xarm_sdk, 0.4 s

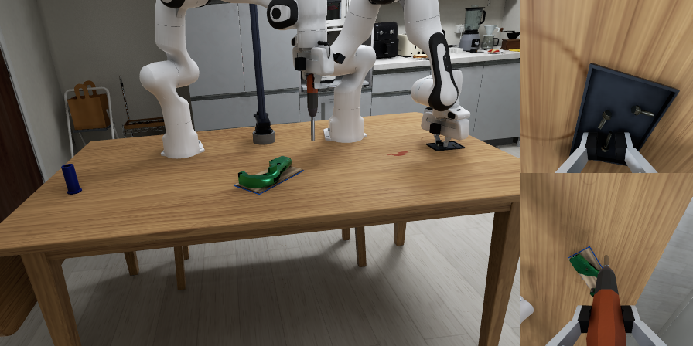R 452 127 320, 0 0 -100, 97 26 0, 30. L 275 677 18, 1 0 -100, 96 28 1, 18. Camera 1608 -130 519, -92 6 -38, 9 99 -7
right.set_servo_cartesian([452.4, 126.5, 319.6, 179.8, -0.1, 104.9])
right.set_gripper_position(324)
left.set_servo_cartesian([275.1, 677.1, 18.0, 179.6, 0.1, 106.3])
left.set_gripper_position(189)

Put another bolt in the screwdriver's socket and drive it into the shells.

right.set_servo_cartesian([457.6, 136.1, 324.9, 179.6, -0.2, 104.9])
right.set_gripper_position(0)
left.set_servo_cartesian([275.4, 676.8, 16.4, 179.6, 0.1, 106.4])
